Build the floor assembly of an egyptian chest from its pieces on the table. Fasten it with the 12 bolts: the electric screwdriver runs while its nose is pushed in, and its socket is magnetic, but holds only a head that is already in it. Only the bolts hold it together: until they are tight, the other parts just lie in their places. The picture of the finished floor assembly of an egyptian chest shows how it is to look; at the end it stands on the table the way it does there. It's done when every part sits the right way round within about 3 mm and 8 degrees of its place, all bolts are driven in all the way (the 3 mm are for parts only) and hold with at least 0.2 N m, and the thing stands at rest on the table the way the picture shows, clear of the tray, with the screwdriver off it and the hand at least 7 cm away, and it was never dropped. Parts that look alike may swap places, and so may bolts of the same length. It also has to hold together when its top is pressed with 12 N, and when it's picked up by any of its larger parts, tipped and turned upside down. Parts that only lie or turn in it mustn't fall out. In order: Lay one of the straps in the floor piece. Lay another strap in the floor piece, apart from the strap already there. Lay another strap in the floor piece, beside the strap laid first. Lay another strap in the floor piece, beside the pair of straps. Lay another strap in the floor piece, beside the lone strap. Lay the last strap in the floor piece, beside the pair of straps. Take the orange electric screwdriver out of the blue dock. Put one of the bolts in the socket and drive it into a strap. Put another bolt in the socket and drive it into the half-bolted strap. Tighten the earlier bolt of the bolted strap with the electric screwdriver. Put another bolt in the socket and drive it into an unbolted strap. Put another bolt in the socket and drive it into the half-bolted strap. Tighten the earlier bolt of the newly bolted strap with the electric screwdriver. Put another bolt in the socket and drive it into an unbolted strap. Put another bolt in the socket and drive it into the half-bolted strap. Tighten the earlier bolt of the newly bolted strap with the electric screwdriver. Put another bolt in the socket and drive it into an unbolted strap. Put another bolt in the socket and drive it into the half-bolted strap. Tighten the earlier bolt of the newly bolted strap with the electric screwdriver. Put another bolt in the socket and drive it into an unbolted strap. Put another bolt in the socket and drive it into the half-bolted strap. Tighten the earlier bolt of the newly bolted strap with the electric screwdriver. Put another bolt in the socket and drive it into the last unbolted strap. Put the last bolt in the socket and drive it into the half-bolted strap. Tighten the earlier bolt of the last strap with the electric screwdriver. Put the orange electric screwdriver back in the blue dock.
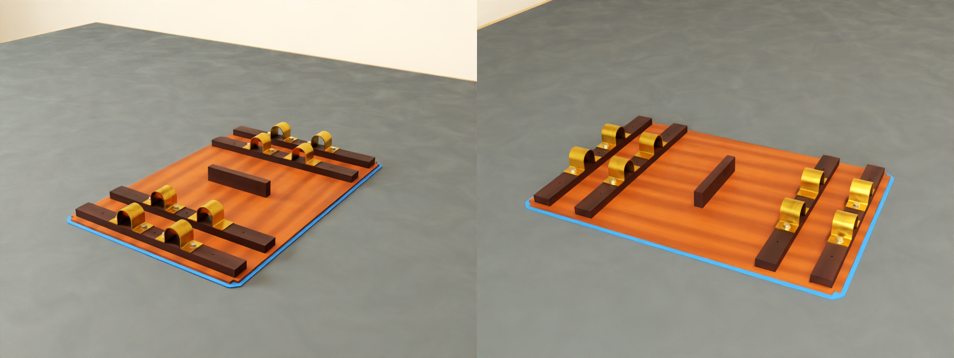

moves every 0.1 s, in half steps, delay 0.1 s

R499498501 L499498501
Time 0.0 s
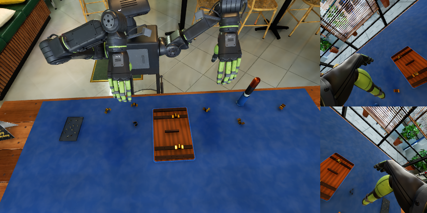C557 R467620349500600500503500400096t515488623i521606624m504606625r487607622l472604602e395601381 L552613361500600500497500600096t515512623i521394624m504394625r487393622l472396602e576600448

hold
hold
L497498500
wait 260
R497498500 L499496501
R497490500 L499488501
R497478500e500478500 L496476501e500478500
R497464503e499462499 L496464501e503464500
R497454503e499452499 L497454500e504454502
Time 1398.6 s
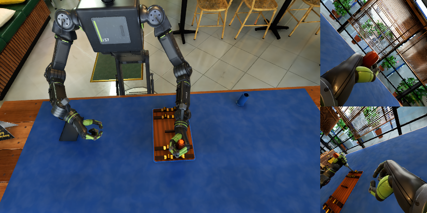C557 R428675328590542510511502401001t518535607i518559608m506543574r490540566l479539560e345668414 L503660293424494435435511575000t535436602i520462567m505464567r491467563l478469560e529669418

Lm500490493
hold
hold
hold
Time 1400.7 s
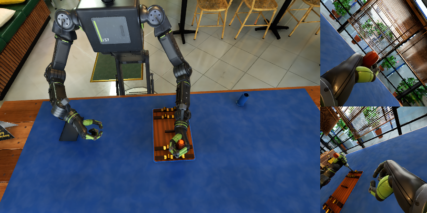C557 R428675328590542510511502401001t518535607i518559608m506543574r490540566l479539560e345668414 L503660293424494435435511575000t535436602i520462567m506464567r491467563l478469560e529669418

hold
L501498501
L501496504
L500498506i500491490
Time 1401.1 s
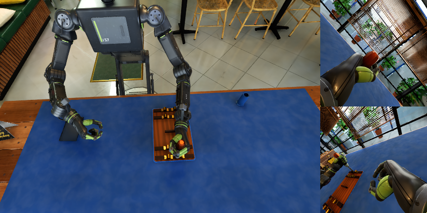C557 R428675328590542510511502401001t518535607i518559608m506543574r490540566l479539560e345668414 L503661293424494435435511575000t535436602i520462567m506463567r491467563l478469560e529669418

hold
L498496504
L497496503
hold
L497498500
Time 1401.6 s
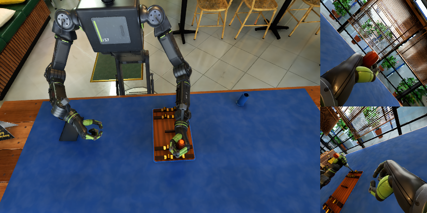C557 R428675328590542510511502401001t518535607i518559608m506543574r490540566l479539560e345668414 L503661293424494435435512575000t535436602i520462567m506463567r491467563l478469560e528670418

hold
L500496500r498489492
hold
L500496503
Li501492489
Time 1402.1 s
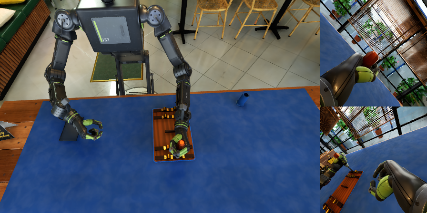C557 R428675328590542510511502401001t518535607i518559608m506543574r490540566l479539560e345668414 L503661293425494435434511575000t535436602i520462567m506463567r491467563l478469560e529669418

hold
L498498504m499490492
L497498503
Ll499491488
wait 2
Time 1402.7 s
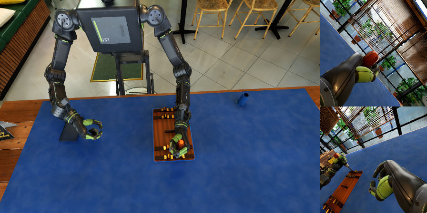C557 R428675328590542510511501401001t518535607i518559608m506543574r490540566l479539560e345668414 L503661293424494435435512575000t535436602i520462567m505464567r491467563l478469560e528670418

hold
hold
Lm500490493
hold
hold
Ll500490488
Ll500491488
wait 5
L499500501
L499502501
L499504501
L499506501
